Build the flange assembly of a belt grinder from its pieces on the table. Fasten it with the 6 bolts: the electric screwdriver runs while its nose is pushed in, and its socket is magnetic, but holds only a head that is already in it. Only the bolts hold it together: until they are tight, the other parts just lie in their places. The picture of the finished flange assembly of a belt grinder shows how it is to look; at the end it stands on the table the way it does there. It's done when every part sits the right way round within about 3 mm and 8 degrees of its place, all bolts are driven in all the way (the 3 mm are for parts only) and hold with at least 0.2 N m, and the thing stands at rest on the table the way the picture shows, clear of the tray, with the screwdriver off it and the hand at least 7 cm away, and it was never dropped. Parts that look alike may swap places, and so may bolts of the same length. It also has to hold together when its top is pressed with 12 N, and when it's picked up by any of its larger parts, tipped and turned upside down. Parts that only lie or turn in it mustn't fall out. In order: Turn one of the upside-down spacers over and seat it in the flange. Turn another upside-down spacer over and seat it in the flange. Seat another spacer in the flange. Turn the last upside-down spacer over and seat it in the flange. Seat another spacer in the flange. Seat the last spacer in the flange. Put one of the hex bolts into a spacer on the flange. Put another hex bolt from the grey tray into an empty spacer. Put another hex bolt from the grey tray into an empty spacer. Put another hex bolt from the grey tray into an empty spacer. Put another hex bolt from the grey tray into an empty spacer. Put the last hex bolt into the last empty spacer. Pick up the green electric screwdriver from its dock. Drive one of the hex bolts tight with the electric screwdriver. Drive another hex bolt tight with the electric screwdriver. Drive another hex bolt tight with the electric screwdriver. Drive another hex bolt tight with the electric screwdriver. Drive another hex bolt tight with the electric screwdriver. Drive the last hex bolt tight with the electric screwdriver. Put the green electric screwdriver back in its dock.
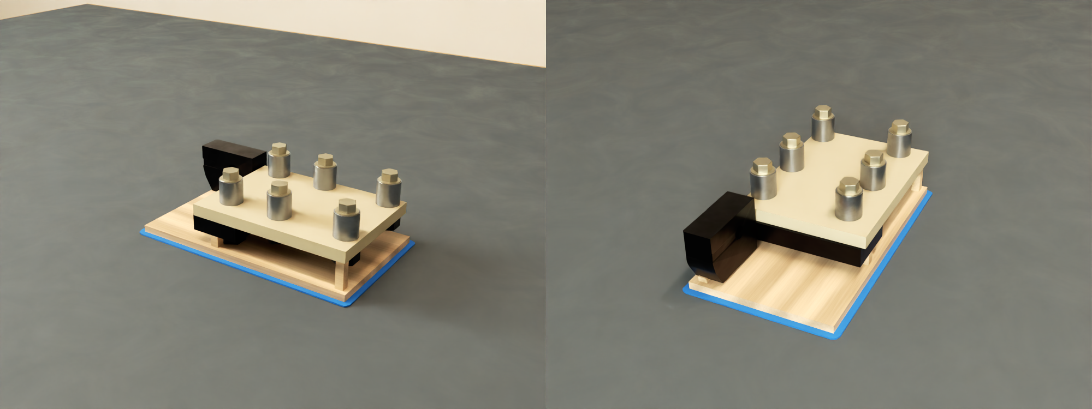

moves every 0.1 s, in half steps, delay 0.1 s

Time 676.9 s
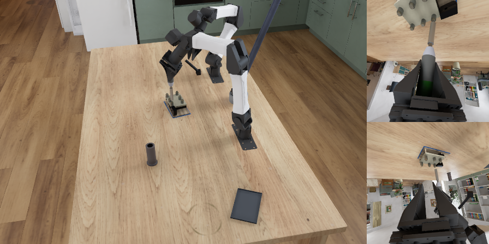C537 R501721679459568439581497442023 L474720631440578518475502403032

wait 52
L482470501506498509500
L470462486507496507500
L456454465506490509500
L438452441504484509500
L430456421504480509500
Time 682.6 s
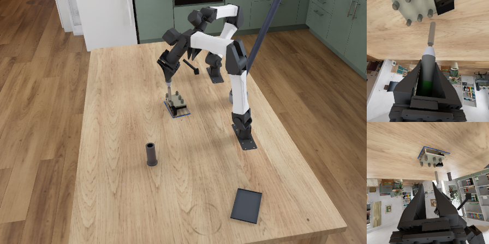C537 R501721679459568439581497442023 L469717624439578514480503402032

L429460413504480509500
L435460406502480511500
L439460405502480511500
L444458400502480511500
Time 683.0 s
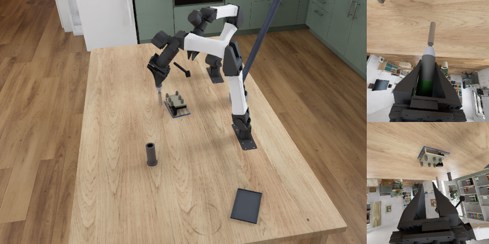C537 R501721679459568439581497442023 L460714608438578506492502400032

L448458398502480511500
L455458396500482510500
L461460395500482510500
L470462394500480510500
